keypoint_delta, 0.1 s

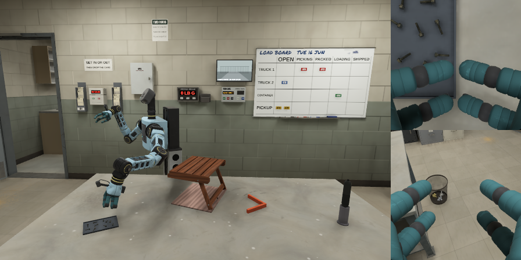R -807 265 1927, -37 34 -87, -92 0 39, 45, tips 18 -31 131, 19 31 131, -19 31 131, -19 -31 131. L -423 573 1029, -34 93 -15, -41 0 91, 3, tips 19 10 109, 19 -10 109, -19 -10 109, -19 10 109. Base. Camera 625, 0 18 98, 100 0 0

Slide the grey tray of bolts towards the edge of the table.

R500500500504500499496500502t500500500i500500500m500500500r500500500 L500505499501500495497499503t500500500i500500500m500500500r500500500 B500500500
